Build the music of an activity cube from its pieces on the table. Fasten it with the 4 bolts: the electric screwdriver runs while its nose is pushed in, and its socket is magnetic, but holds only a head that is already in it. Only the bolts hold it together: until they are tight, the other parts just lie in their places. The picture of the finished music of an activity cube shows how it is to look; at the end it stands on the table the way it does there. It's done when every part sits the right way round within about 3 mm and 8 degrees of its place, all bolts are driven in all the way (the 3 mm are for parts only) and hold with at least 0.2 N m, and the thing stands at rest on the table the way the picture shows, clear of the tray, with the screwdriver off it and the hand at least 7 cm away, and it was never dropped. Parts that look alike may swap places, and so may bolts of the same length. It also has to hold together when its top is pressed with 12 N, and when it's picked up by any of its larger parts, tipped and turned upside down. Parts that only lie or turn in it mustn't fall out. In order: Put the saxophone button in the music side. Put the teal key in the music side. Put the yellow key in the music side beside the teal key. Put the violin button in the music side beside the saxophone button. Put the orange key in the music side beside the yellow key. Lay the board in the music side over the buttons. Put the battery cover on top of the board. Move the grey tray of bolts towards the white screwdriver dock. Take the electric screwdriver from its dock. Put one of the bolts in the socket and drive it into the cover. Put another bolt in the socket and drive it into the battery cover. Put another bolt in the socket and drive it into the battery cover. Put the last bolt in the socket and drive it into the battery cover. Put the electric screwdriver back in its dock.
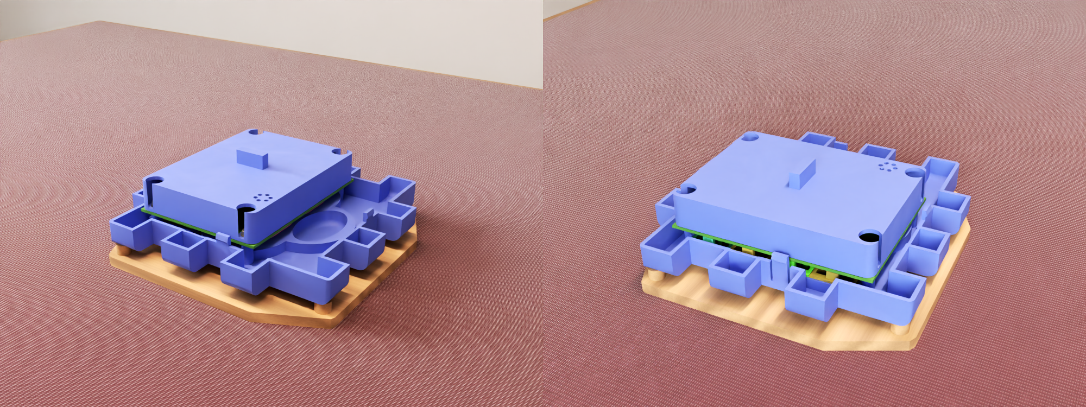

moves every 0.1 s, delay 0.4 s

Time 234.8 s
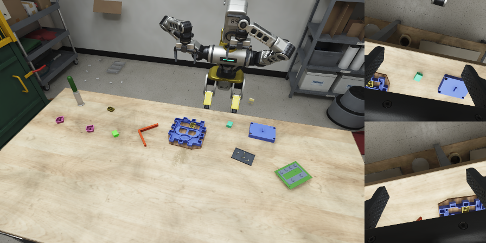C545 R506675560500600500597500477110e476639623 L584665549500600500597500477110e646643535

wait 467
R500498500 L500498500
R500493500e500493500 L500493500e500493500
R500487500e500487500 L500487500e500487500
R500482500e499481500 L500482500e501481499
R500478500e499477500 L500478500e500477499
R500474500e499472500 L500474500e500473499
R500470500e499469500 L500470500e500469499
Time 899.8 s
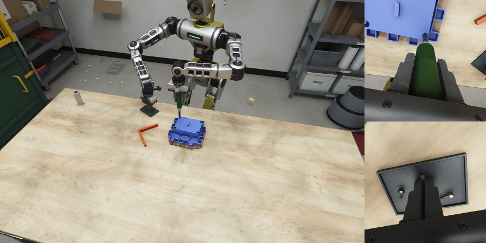C545 R446743522499600500576501436003e423664585 L497697488501600500405501531030e568644485

L501487499
L500495500
hold
hold
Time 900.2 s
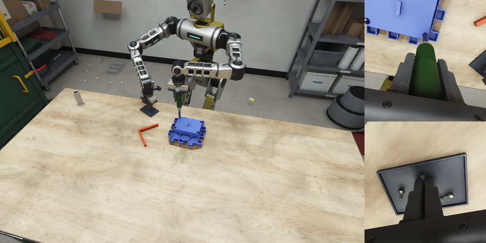C545 R446743522499600501576501436003e423664585 L497696488501600501404501527030e568643485

hold
hold
hold
hold
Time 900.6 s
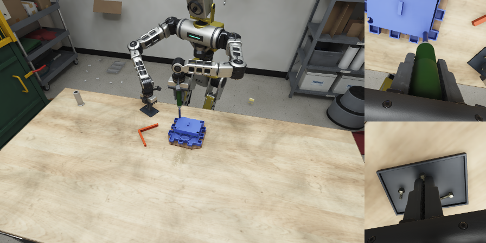C545 R446743522499600501576501436003e423664585 L497693488501600501404500527030e568641485

hold
L500499500499499500500
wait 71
L500499499
R500499500 L500495499
R500496500 L500489499500501500500
R501490499499501498500 L499483501
R503486497499503496500 L497479503499500500500
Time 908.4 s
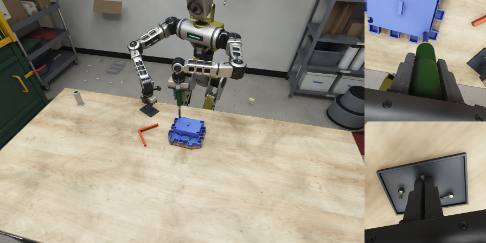C545 R446743522499600501576501436003e423664585 L497693488501600500403500526030e568641485

R506484495497508492500 L492477505500499500500
R509484492496512487500 L489477506500498500500
R510486490495515483500 L485479508500497500500
R511487489495517481500 L482480509500496500500
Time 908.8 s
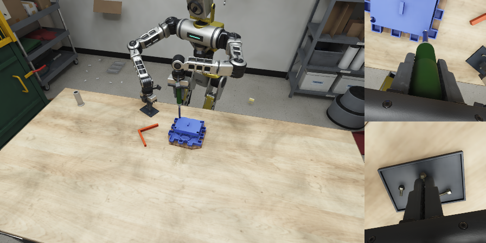C545 R447740521502600499575498434003e422663586 L496686488501600500404501526030e568639485

R513489489496518479500 L480482510500497500500
R514491488498517478500 L480484512500497500500
R514492488499517478500 L481487513500497500500
R514492487499516477500 L481488512500497500500
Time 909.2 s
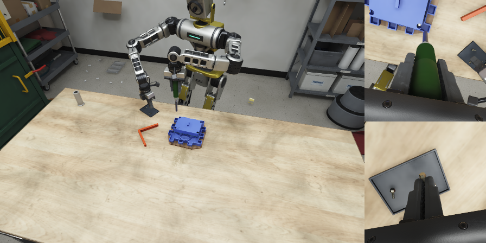C545 R450734518521597492560481422003e421663589 L491678491501600500403501523030e563635486

R514492487501515477500 L481492512500496501500
R515492487502515476500 L482497511500496501500
R516491487503514476500 L487501507500497500500
R516490488504512476500 L492502504500498500500
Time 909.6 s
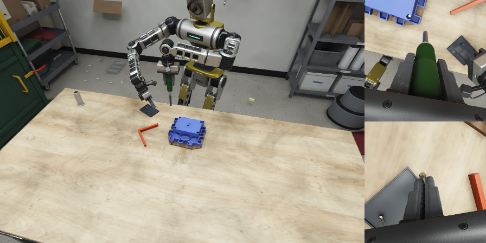C545 R457729512551583479523463410003e421669594 L482671496501600501402501518030e551631489

R516491488505511475500 L496501502
R515492488505510474500
R515493488506509474500
R514493488507508475500
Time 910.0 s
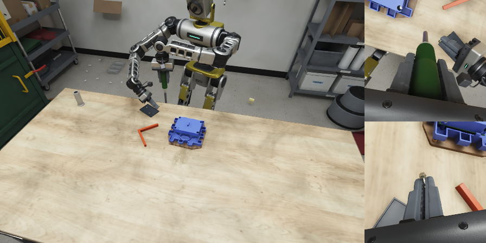C545 R463726507570565470494464407003e424675594 L476671500501600501401501513030e546630491

R513494489507506476500
R513495491506504479500
R510497494505503484500
R506498496503502490500
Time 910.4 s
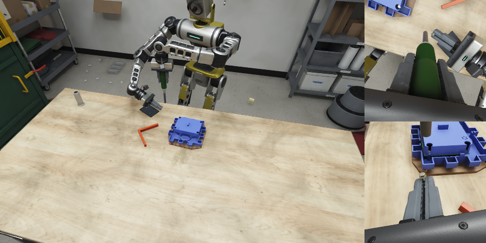C545 R470722501585537463469480407003e430682591 L475671500500600501401500513030e545630491

R503500499501501495500
hold
R500500500
hold
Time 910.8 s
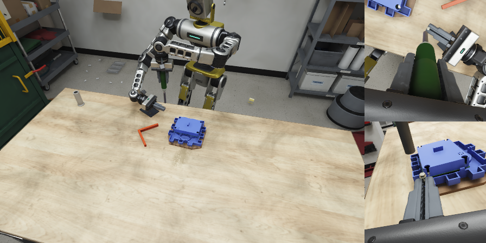C545 R474720498591514460460499408003e438688586 L475671500500600501401500513030e545630491

hold
hold
hold
hold
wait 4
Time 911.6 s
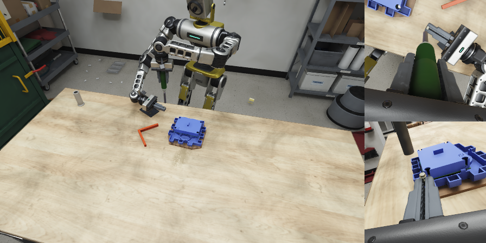C545 R475720498591513460460499408003e439688586 L475671500500600501401500513030e545630491

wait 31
L500500500
L500501499
L500502498
L499505497
L498509496
L498510497
L498509499
L499506500
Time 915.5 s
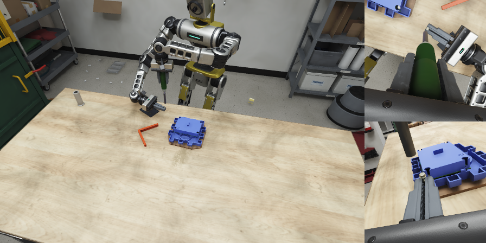C545 R475720498591513460460499408003e439688586 L475673499500600501401500513030e545631491

R500499500 L499504500
L499502501
L500502501
L500502500
